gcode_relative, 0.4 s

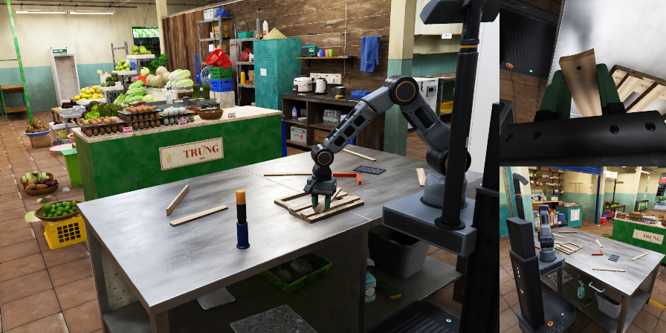R 297 388 866, 1 0 -100, 86 50 1, 33. Base. Camera -688 1337 1415, 80 -53 -28, -56 -83 -4

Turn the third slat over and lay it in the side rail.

G91 G1 X-0.4 Y-84.1 Z12.9 A-0.2 B0.3 C27.2 S0.0
